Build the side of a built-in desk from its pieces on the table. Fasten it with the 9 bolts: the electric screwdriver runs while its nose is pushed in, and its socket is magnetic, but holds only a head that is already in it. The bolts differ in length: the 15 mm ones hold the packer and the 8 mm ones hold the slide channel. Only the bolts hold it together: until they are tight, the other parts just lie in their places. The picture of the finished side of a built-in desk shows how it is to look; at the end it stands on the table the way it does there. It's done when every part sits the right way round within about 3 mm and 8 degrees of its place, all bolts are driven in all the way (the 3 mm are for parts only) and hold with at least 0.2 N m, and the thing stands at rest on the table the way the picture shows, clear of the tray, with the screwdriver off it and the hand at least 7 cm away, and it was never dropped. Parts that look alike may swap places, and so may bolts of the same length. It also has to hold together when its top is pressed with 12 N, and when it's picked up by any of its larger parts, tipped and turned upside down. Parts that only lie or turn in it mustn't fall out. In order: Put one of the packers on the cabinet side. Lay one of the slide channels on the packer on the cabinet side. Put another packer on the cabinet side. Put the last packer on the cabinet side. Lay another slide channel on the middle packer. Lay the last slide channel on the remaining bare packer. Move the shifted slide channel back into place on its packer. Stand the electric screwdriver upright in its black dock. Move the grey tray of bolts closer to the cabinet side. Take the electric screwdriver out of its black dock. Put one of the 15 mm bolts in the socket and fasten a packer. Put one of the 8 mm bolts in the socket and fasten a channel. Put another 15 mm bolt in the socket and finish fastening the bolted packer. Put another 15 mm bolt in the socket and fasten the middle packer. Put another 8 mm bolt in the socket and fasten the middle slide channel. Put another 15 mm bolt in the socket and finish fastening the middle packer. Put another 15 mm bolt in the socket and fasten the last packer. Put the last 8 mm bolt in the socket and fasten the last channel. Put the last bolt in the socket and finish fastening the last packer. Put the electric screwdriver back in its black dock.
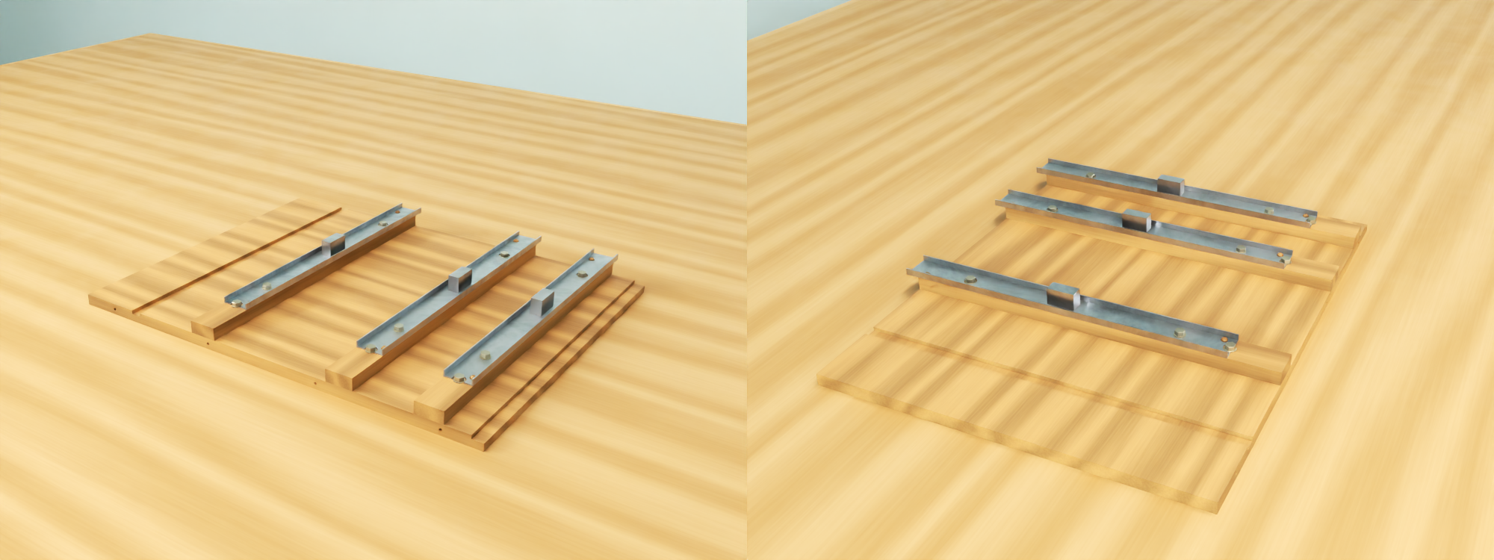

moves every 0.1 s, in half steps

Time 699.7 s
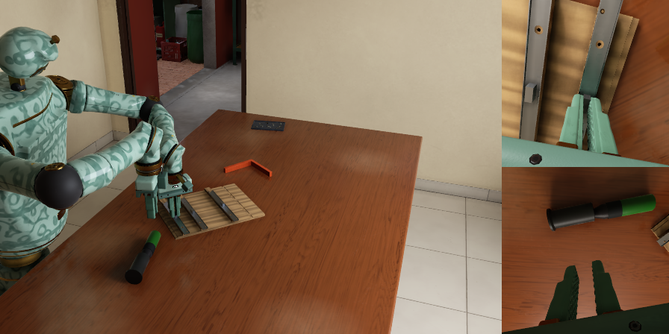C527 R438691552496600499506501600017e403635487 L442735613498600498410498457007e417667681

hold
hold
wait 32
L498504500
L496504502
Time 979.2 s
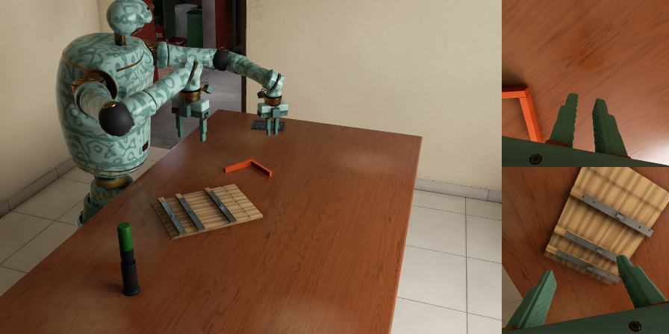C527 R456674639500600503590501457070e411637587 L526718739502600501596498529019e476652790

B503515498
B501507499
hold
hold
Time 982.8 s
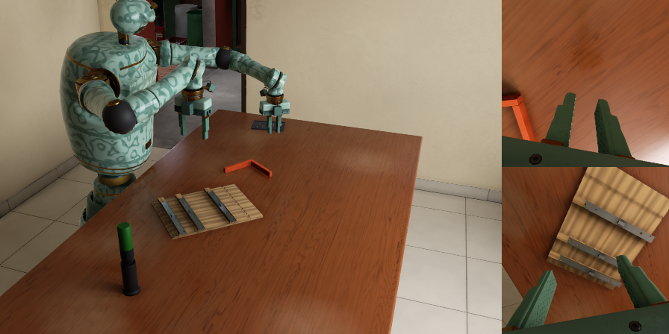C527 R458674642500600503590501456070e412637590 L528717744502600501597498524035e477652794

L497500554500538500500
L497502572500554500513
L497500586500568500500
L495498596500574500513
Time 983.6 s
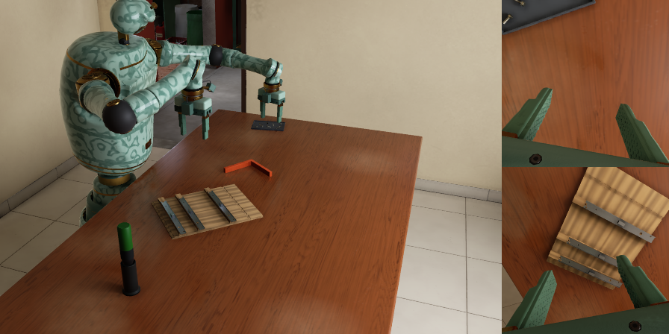C527 R458674642500600503590501456070e412637590 L527718781502600499572497431086e466656820

L497500600500576500500
L497500600500578500512
L497500600500578500500
L497500598500576500509
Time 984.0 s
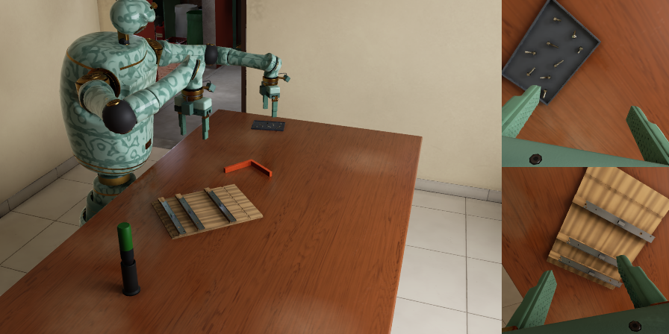C527 R457674642500600503590501456070e412637590 L526718802501600497523497403108e459657829

L497504588502568498500
L497510576502558498500e480498522
L497518554500540500500
L498526530500524500500
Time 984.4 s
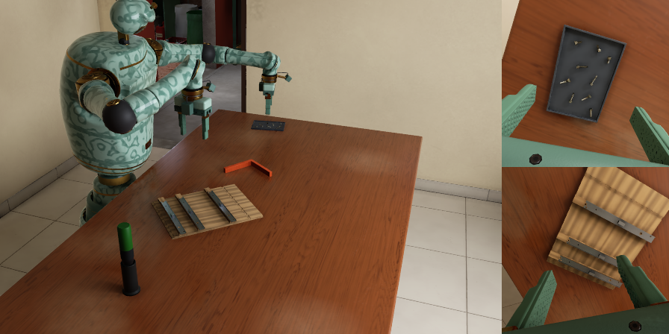C527 R457674642500600503590501456070e412637590 L526721816500600497486497401108e455657833

L498522512
hold
hold
hold
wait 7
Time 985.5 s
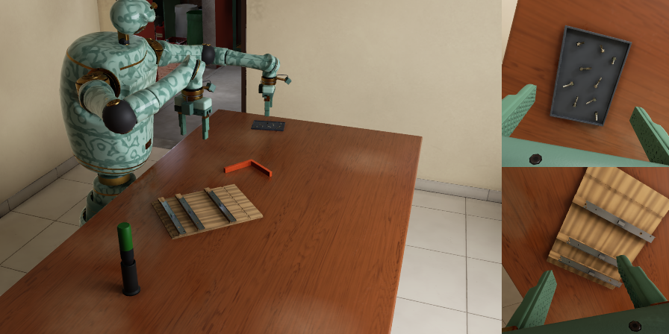C527 R458674642500600503590501456070e412637590 L526723817501600498484498401108e455659834

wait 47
L500504500
L500518500
L502532498500502500500
L504542498
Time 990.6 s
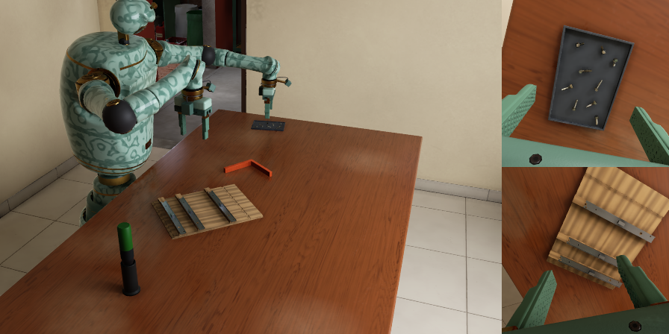C527 R457674642500600503590501456070e412637590 L526727817501600497483498401108e455660833

L504544496
L502538498
L500532498
L500526498
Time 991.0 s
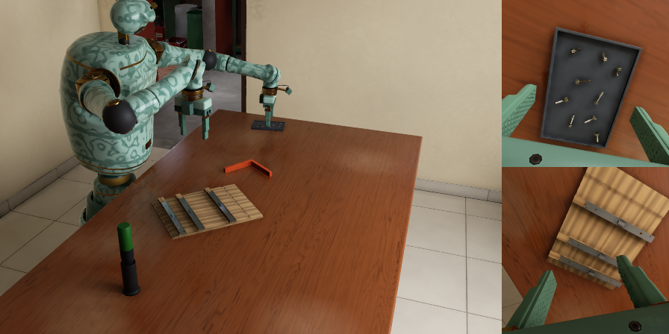C527 R457674642500600503590501456070e412637590 L527736816500600497483498401108e456664830

L500522500
L500518500
L500514500
L498510500
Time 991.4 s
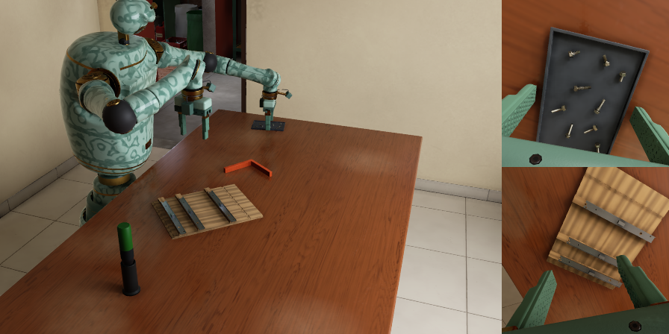C527 R458674642500600503590501456070e412637590 L527740816501600497483498401108e457666829

L498506500
hold
hold
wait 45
L500498500500500500460
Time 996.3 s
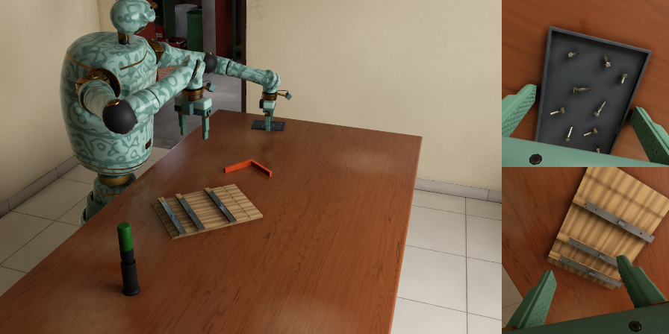C527 R457674642500600503590501456070e412637590 L527741816501600498483498401108e456666829

L500498500500500500460
L498498500500500500460
L498498500500500500490
L498498500500500500490
L498498500500500500490
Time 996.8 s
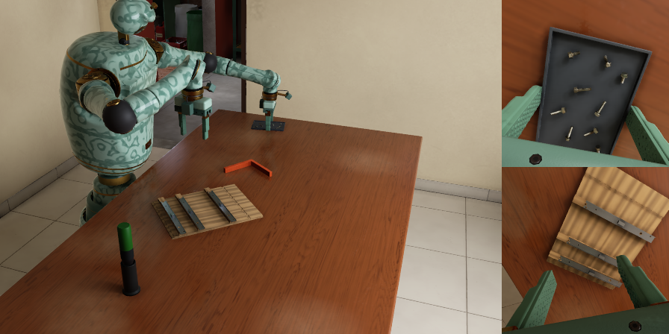C527 R458674642500600503590501456070e412637590 L527741816501600498483498401096e456666829

hold
L498492500
L498480500
L498462498
L498448496
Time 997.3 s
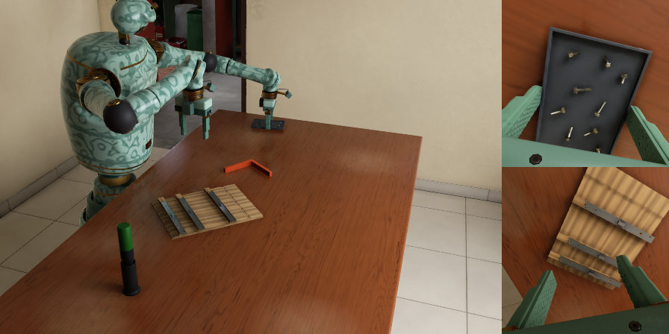C527 R458674643500600503590501456070e412637590 L527738816500600498483498401096e456665830

L492438488
L482436476
L471448460
L461468445
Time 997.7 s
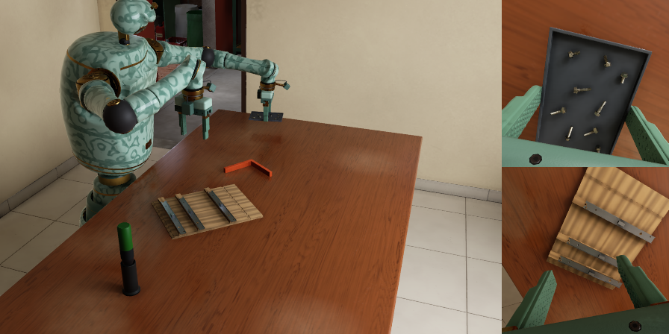C527 R458674642500600503590501456070e412637590 L524728812501600498483498401096e454661834

L455482435
L451490431e490490510
L451492431
L451492431
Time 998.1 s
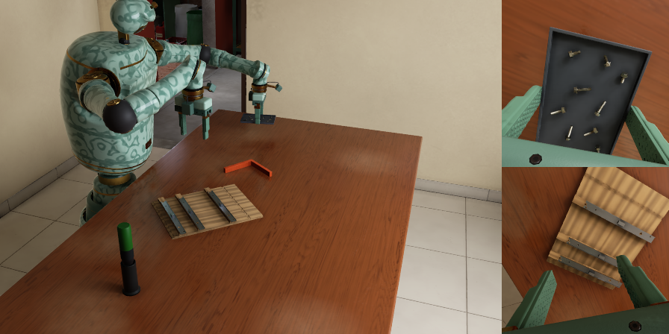C527 R458674642500600503590501457070e412637590 L513726797501600498483498401096e451659836

L451494431
L451494431
L451494431
L451492431
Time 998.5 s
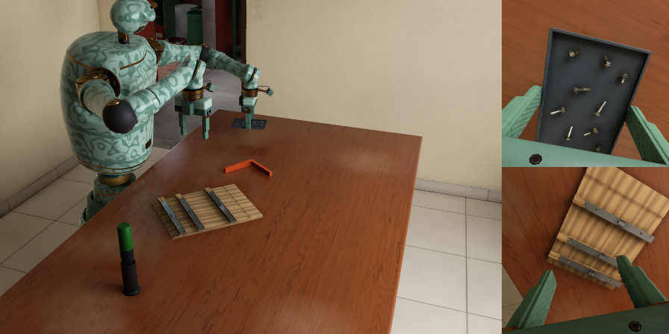C527 R458674642500600503590501456070e412637590 L503726783501600498483498401096e452660835

L453490431
L451492431
L451494431
L451496433
